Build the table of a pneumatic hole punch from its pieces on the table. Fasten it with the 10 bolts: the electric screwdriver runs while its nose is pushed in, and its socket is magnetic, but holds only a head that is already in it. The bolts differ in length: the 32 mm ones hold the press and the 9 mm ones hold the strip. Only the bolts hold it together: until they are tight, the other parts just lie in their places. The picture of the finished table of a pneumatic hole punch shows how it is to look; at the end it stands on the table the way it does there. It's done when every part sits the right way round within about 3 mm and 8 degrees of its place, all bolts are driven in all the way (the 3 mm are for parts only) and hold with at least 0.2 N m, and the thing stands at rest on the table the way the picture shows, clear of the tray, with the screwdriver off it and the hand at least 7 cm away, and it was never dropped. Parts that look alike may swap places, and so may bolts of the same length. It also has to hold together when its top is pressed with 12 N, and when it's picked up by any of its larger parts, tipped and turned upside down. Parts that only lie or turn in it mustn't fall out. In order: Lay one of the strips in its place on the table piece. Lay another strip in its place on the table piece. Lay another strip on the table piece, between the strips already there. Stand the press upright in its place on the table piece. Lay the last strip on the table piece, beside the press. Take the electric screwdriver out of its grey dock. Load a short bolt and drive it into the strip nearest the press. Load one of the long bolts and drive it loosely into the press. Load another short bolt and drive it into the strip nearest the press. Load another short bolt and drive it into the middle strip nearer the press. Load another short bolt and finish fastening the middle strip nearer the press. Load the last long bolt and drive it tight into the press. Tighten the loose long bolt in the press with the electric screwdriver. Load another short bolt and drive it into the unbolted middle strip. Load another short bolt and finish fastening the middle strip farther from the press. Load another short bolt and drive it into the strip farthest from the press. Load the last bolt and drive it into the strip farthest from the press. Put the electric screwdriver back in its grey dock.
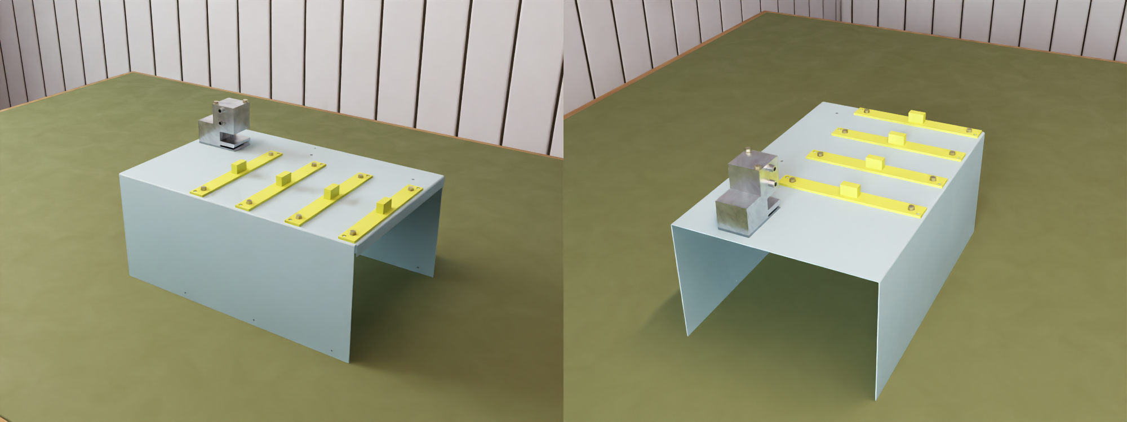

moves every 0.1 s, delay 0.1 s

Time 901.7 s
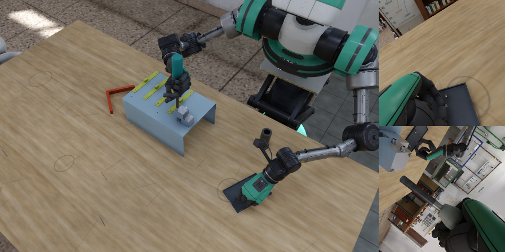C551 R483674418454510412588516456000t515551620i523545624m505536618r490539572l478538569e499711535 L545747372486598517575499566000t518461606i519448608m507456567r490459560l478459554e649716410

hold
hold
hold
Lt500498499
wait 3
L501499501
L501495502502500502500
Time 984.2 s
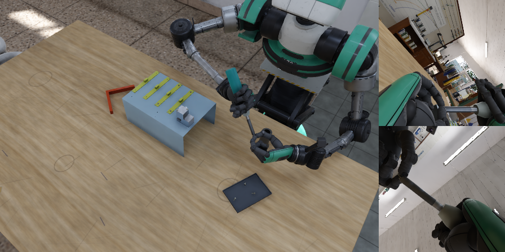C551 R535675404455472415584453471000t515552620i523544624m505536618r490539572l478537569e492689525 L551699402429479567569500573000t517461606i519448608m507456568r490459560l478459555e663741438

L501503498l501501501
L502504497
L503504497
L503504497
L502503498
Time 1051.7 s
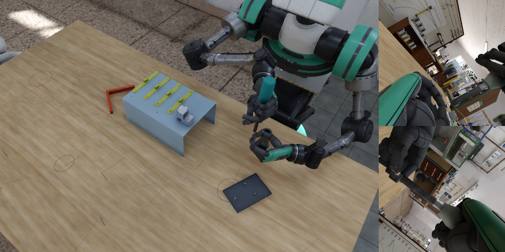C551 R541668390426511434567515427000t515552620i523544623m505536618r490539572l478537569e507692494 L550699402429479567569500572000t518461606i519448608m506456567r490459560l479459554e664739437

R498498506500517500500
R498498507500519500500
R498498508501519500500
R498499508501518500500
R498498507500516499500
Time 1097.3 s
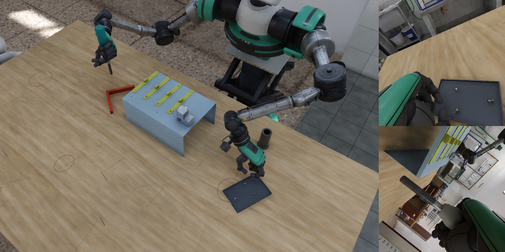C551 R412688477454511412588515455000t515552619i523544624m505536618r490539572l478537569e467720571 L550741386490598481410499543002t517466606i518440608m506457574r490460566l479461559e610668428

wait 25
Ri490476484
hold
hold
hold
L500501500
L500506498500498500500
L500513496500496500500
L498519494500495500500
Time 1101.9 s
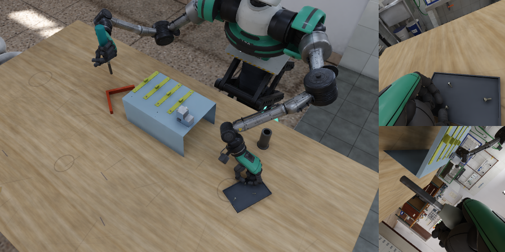C551 R412688477454511412588515455000t515552619i523544623m505536618r490539572l478537569e467720571 L550752384492598480407500536002t517466606i518440608m506457574r490460566l479461559e604673429

L500503500
L500499500
hold
hold
hold
hold
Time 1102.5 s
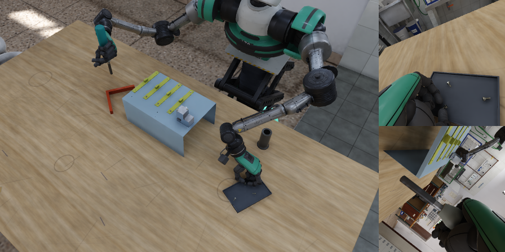C551 R412688477454511412588515455000t515552620i523544623m505536618r490539572l478537569e467721571 L550752384492598480407500536002t517465606i518440608m506457574r490460566l479461559e604674429

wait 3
L501502501
L501504500501500501500
L501505500
L502504499
L504503499
L505503499t499502502
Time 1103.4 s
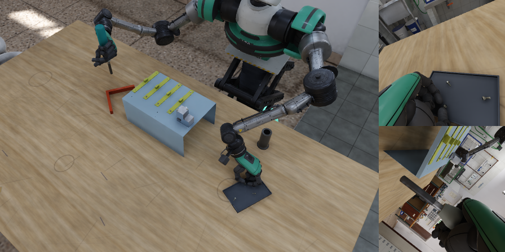C551 R412688478454511412588515455000t515552620i523544623m505536618r490539572l478537569e467720571 L550753383491598481407498536001t518465605i518440608m506457574r490460566l479461559e604674429

hold
Lt499502502
Lt499500502i500502500
Lt499496501i500505500
hold
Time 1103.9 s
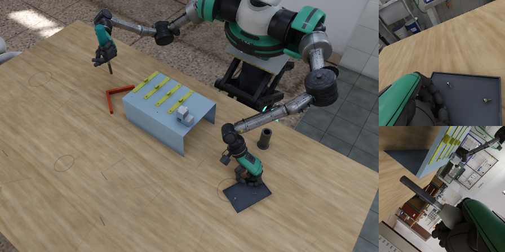C551 R412688477454511412588515455000t515552620i523544623m505536618r490539572l478537569e467721571 L550753383491598481407498536001t518465606i518441608m506457574r490460566l479461559e605674428

Li500505500
Li501505500
Lt499499501
Lt499497500
Lt499501500
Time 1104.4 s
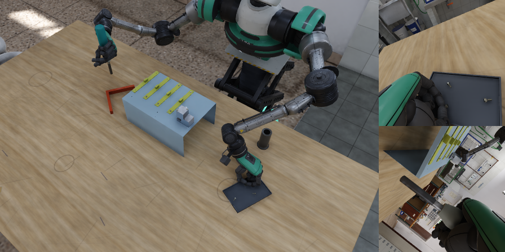C551 R412688477454511412588515455000t515552620i523544623m505536618r490539572l478537569e467721571 L550753383491598481407498536000t518461606i519448608m507457574r490460566l479461559e605674428

Lt499499498i500503498m500500499l500500499
Lt500497498i501505497m500500497r500500497l500500497
Ll501500497
Lm500500497r500500497
Lm500500497r500500497l501499498
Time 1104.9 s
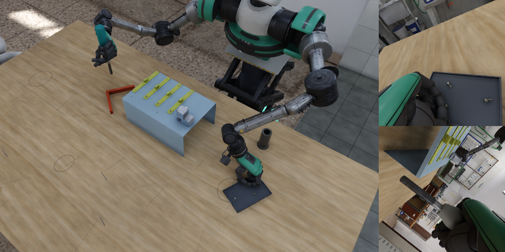C551 R412688477454511412588515455000t515552620i523544623m505536618r490539572l478537569e467721571 L550753383491598481407498536000t518461606i520449608m507457571r490460563l479461557e605674428

Lm500500497l500500498
L501501500i500503498m500500497r500500497l500500498
L501498500t500497499m500500497r500500497l500500498
L501493501m500500497r500499498
L501489501t500498499m500499498l500499499
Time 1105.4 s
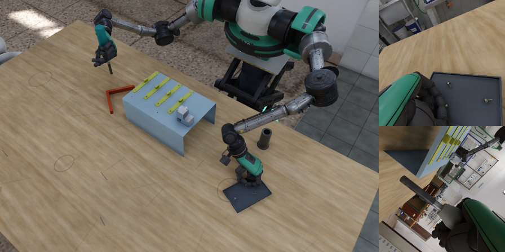C551 R412688477454511412588515455000t515552620i523544623m505536618r490539572l478537569e467721571 L551752383491598481407499536000t518461606i520449608m507456567r490460559l479461554e605674428

L501487500m500499500r499498500l500499500
L501488500
L500491499m500500501
L500495499r500500501l500500501
L500498500
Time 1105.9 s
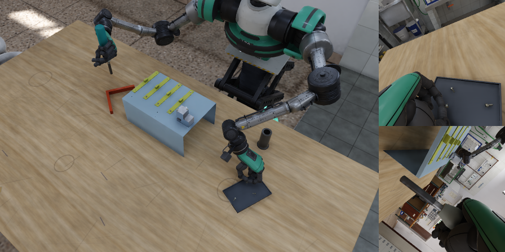C551 R412688477454511412588515455000t515552620i523544623m505536618r490539572l478537569e467720571 L551747383491598481407499536000t518461606i519449608m507456566r490458559l479460553e607672428

Lm500500501
hold
hold
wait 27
Le502509500
Le506519499
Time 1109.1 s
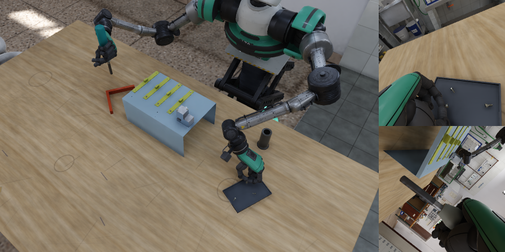C551 R412688477454511412588515455000t515552620i523544623m505536618r490539572l478537569e467721571 L551747383491598481407499536000t518461606i519449608m507456567r490458560l478460554e607672428

L501500500e507525499
Le507528500
Le506526502
Le504526503
Le503526504
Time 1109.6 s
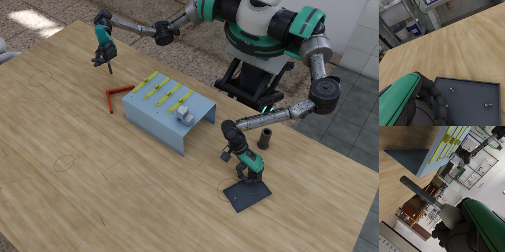C551 R412688477454511412588515455000t515552620i523544623m505536618r490539572l478537569e467720571 L550747383491598481407499536000t518461606i519449608m507456567r490458560l478460554e610683428

Le502526505
Le500525505
Le499525506
Le498523507
hold
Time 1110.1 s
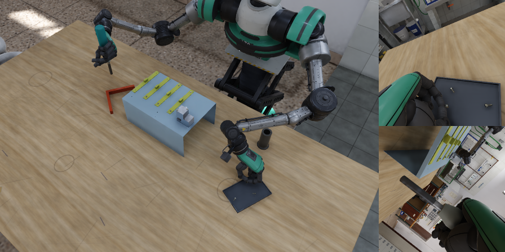C551 R412688477454511412588515455000t515552620i523544623m505536618r490539572l478537569e467721571 L551747383491598481407499536000t518461606i519449608m507456567r490458560l478460554e611696431

hold
hold
hold
hold
hold
L501499500
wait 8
Lt501498499
hold
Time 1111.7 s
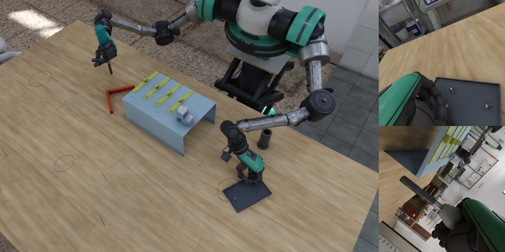C551 R412688477454511412588515455000t515552620i523544623m505536618r490539572l478537569e467720571 L551747383491598481407499536000t518461606i519449608m507456567r490458560l478460554e611699432

hold
Li500502499
hold
hold
hold
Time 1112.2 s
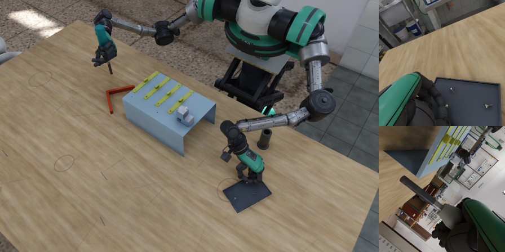C551 R412688477454511412588515455000t515552620i523544623m505536618r490539572l478537569e467720571 L551747383491598481407499536000t519461606i519449608m507456567r490458560l478460554e611699432

hold
Lt500498499
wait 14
L500499501
L499498502500501500500
L498497503501502501500
L498496503502504502500
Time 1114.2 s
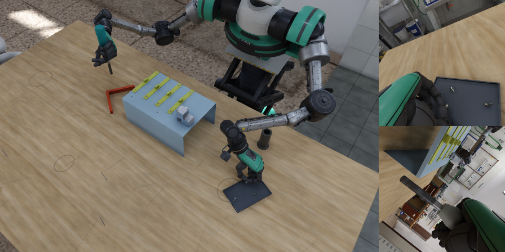C551 R412688477454511412588515455000t515552620i523544623m505536618r490539572l478537569e467720571 L550747383491598481407499537000t519461606i519449608m507456567r490458560l478460554e611699432

L498495504503505503500
L497493505504507503500
L496491505505508504500
L495489506506509504500
L495488507506510505500
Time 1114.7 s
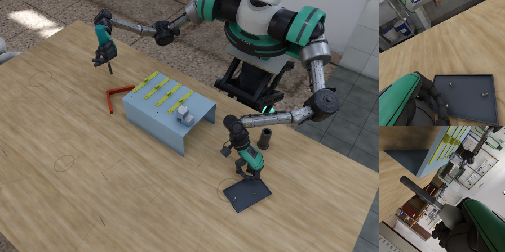C551 R412688477454511412588515455000t515552620i523544623m505536618r490539572l478537569e467720571 L548744386484598489412491547000t519461606i519449608m507456567r490458560l478460554e614699432

L495487508507512506500
L495485509508513507500
L494484509508514508500t499498499
L492484510507514509500
Rt514523485 L492484510507514509500
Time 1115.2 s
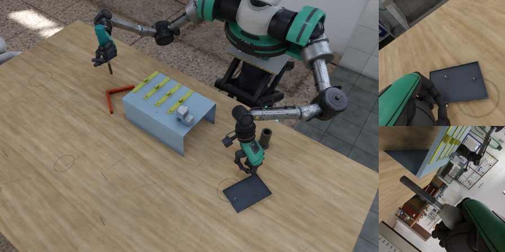C551 R412688477454511412588515455000t515552620i523544623m505536618r490539572l478537569e467720571 L544736391472596507427474563000t518461606i519449608m507456567r490458560l478460554e619696431

L492484511507514509500
L493483511507513509500
L493483512507513509500
L492483512506513510500
L491483511506513511500
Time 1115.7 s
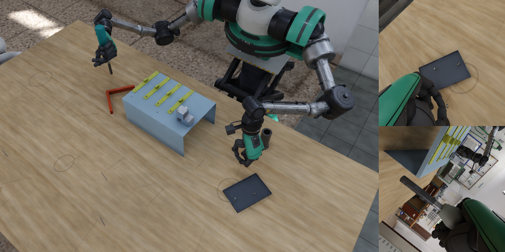C551 R412688477454511412588515455000t515552619i523544623m505536618r490539572l478537569e467720571 L539728398462588527449456574000t518461606i519449608m507456567r490458560l478460554e624695431

L491483511505512511500
L491484511505511511500
L493485511505511511500
L493485511504511512500
L492485510504511512500t501498499
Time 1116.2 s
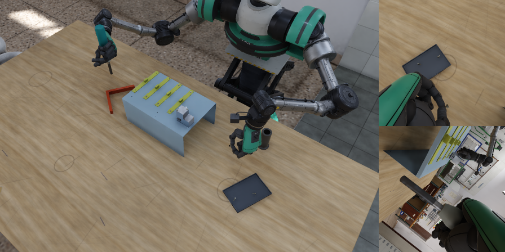C551 R412688477454511412588515455000t515552619i523544623m505536618r490539572l478537569e467720571 L534719405453577543475441577000t518461606i519449608m507456567r490458560l478460554e628695432

L490485510503510512500
L490485510503509512500
L491485511502509513500
L493486510502509513500
L493488510502508513500e508502503
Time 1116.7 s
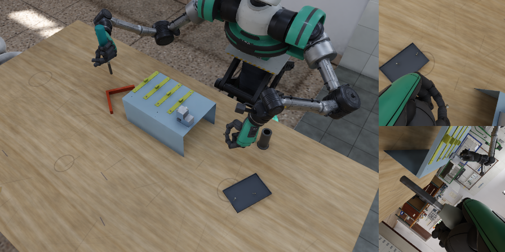C551 R412688477454511412588515455000t515552619i523544623m505536618r490539572l478537569e467720571 L529711411446563556503435576000t518461606i519449608m507456567r490458560l478460554e631696433

L492489510502508513500
L491489510502508514500
L491489509501507514500
L492490509501505514500
L492491509501505514500
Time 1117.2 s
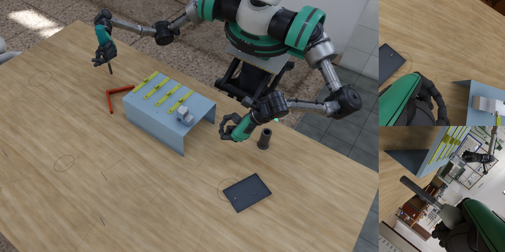C551 R412688477454511412588515455000t515552619i523544623m505536618r490539572l478537569e467720571 L524704416441548565528436572000t518461606i519449608m507456567r490458560l478460554e634699435

L492490510501505514500
L491490510500505514500
L491491510500504514500
L491491509500503514500
R505496498 L491491509500503514500
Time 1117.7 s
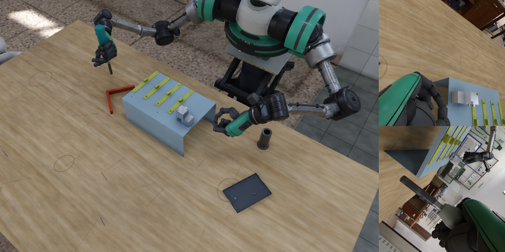C551 R412688477454511412588515455000t515552619i523544623m505536618r490539572l478537569e467720571 L520699422437532571549445568000t518461606i519449608m507456567r490458560l478460554e636704437

R512492494501502500500 L491492509499502514500
R521488489501503500500 L491493509499502514500
R528486485500503500500 L491494508499502514500
R534482481500504499500 L492494509500501514500
R539479477500505499500 L493495510500500514500
